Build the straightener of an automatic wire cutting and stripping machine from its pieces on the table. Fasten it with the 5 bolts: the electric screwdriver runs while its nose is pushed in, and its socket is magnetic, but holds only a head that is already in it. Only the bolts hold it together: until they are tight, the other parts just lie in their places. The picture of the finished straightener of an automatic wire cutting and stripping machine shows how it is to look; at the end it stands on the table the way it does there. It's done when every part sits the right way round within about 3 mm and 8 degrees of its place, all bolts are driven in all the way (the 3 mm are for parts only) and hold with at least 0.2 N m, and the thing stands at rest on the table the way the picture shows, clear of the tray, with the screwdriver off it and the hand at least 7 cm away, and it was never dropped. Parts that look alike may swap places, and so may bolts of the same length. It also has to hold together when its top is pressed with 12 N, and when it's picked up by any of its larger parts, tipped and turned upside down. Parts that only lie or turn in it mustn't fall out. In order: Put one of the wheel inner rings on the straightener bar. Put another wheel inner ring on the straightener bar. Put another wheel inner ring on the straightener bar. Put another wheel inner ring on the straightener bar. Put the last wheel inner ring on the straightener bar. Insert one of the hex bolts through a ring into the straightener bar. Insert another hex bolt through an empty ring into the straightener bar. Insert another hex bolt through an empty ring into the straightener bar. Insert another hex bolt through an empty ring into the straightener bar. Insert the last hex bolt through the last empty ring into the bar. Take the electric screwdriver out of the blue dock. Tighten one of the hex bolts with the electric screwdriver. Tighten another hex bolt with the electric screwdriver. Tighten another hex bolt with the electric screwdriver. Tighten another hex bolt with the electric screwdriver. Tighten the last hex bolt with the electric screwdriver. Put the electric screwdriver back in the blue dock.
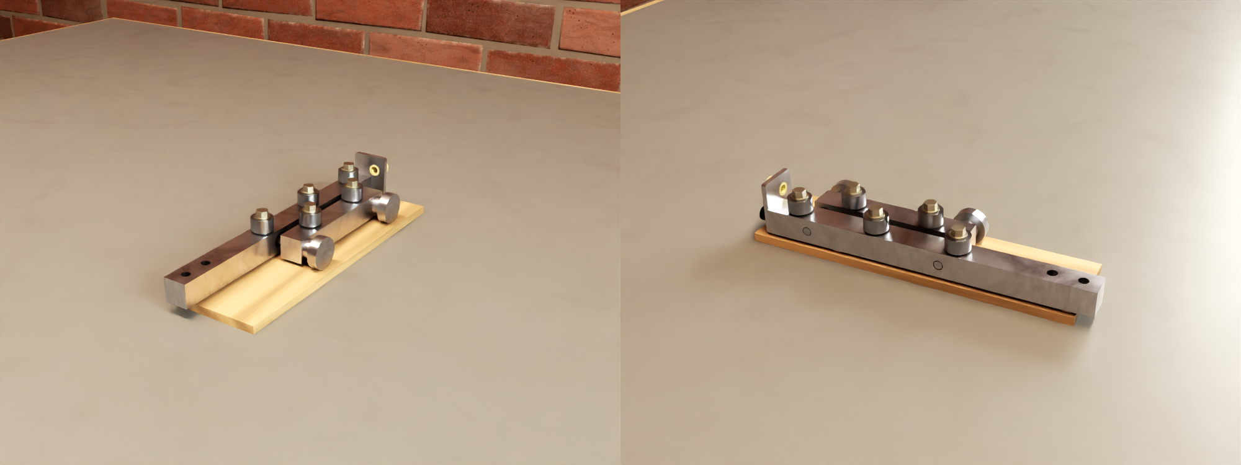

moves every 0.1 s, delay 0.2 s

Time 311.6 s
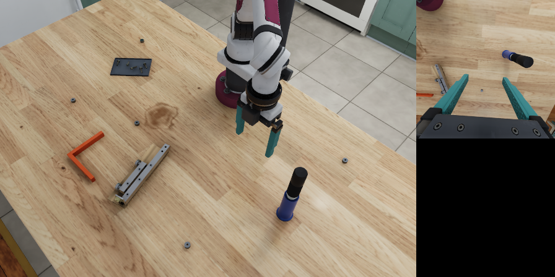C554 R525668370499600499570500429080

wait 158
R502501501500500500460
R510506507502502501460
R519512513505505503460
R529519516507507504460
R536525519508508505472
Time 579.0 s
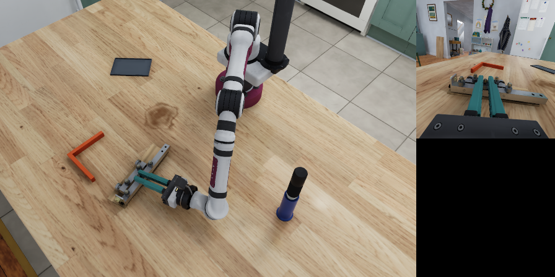C554 R445722381410507544544498590011

hold
hold
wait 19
R500501500500500500514
R500501500500500500506
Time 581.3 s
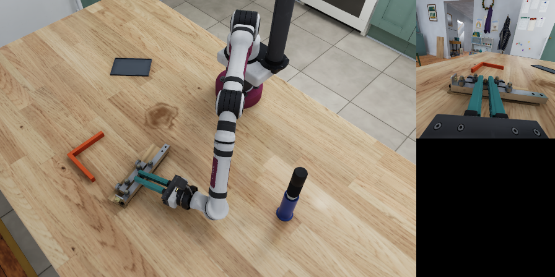C554 R445722380410507544544498590011

hold
hold
hold
hold
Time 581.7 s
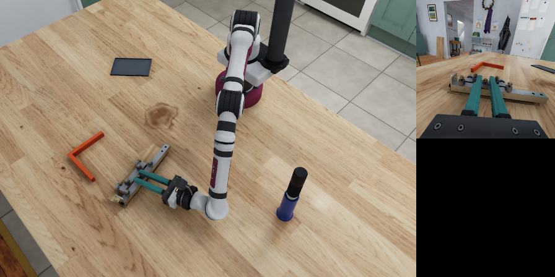C554 R445723381410507544544498590017

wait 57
R500498500
R500493501
R502488500499500499500
R506485499496501496500
R514484498493503492539
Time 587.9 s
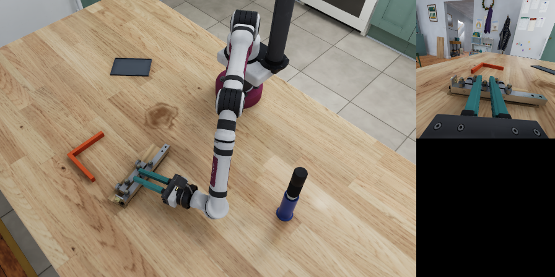C554 R445721381410507544544498590017

R523485497490504489500
R529486495488504487500
R532487494488504487500
R532489494488504486500
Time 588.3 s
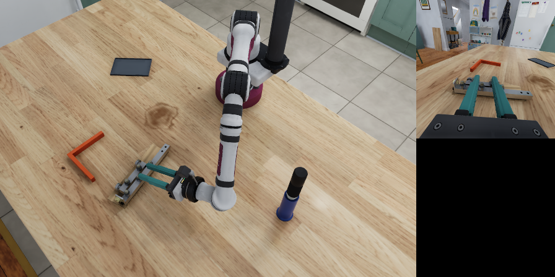C554 R453714380414524544546503589035

R532490494488504486500
R533491494488505486500
R533492494488505486500
R532493495488504486500
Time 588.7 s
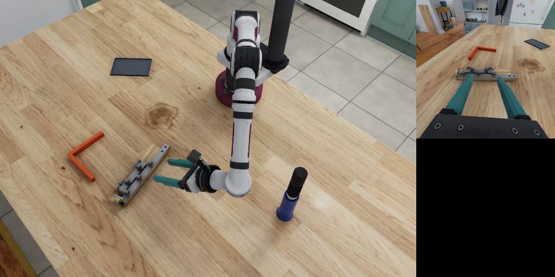C554 R467709377423549542552508585056

R533493494488504486500
R533493493488504486500
R532494493488504485500
R533494493487504485500
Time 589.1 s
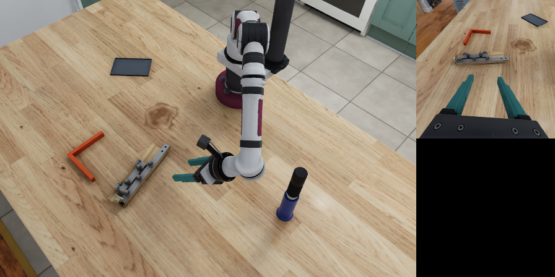C554 R482706375438570535558512580056

R534493492487504486500
R534493492488504486500
R533493492488504485500
R533493493488504485500
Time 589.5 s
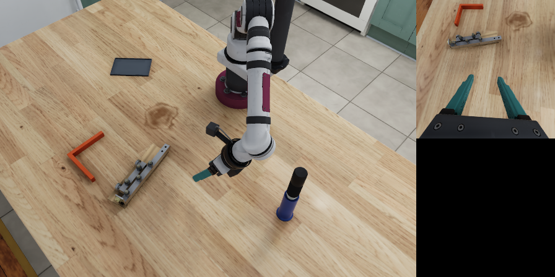C554 R496703372456587523565514575056

R533493493488504486500
R534493492488504486500
R535492492488504485500
R536491492488504485500
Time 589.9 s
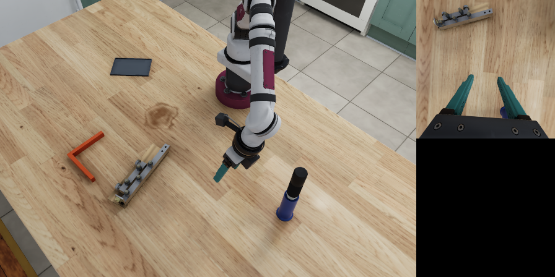C554 R511700369476597508572512569056

R536491492487503485500
R536492492487503486500
R537491491488504486500
R538492490488504485500
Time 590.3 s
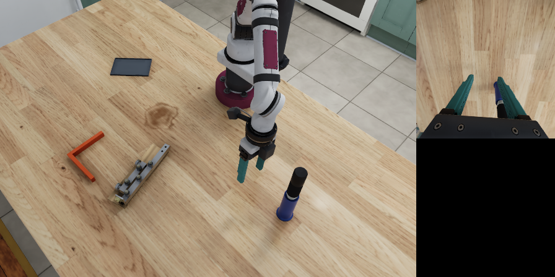C554 R527697366497599490577508563056

R538494490488503485500
R534497490489503487500
R527503489491502491500
R520508488495501494500
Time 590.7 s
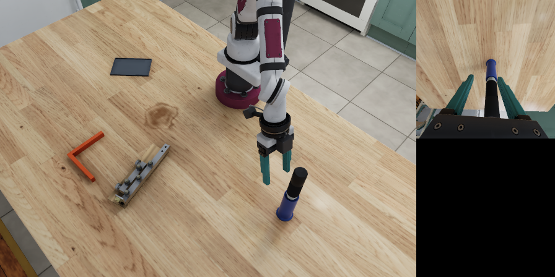C554 R543694363516595473582502558056

R515509488
R510507490
R504504495499500499500
hold
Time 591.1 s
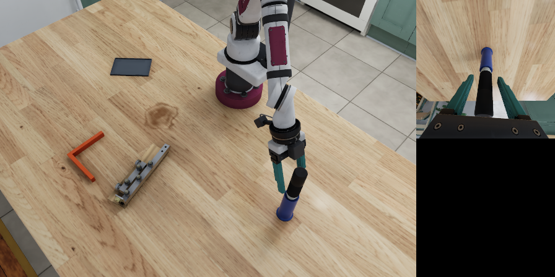C554 R551697358522592467583500556056

hold
hold
hold
hold
hold
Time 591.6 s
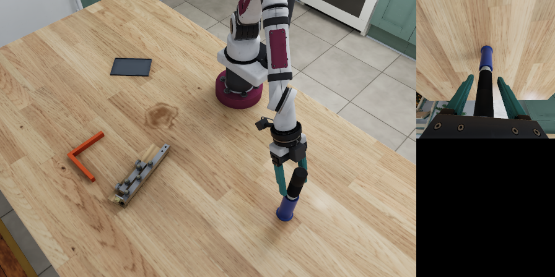C554 R552698357523591466583500556056

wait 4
R500500499
R502503496
R504506493
R505507493
R504506494500500500464
R502504497
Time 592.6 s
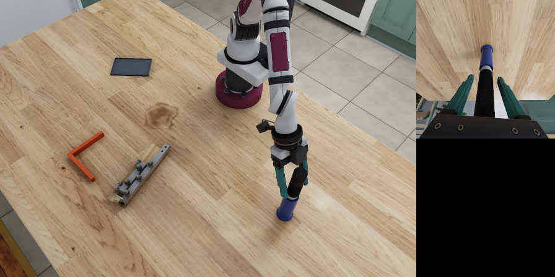C554 R553699356523591467583500556056

hold
hold
hold
hold
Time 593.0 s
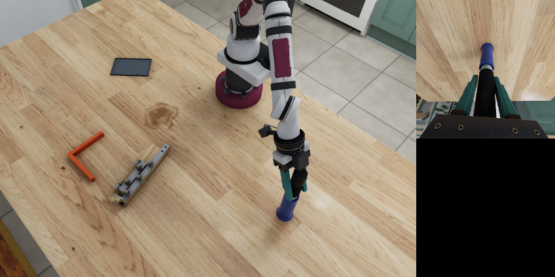C554 R554701354523591467583499556034

hold
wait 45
R500494500
R501481499
R501465499
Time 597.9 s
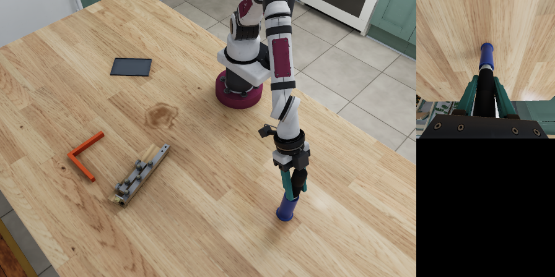C554 R554701354523591467583499556034

R500453499
R500447499
R500446499500499500500
R493452503
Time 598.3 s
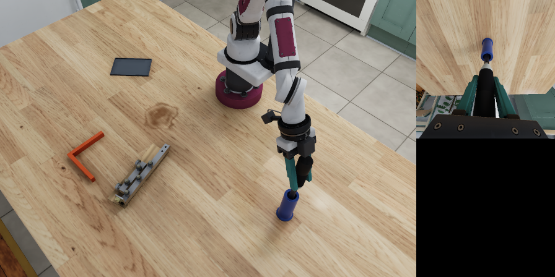C554 R554687354523591467583500556034

R477465510
R463478515
R455490517
R451496519
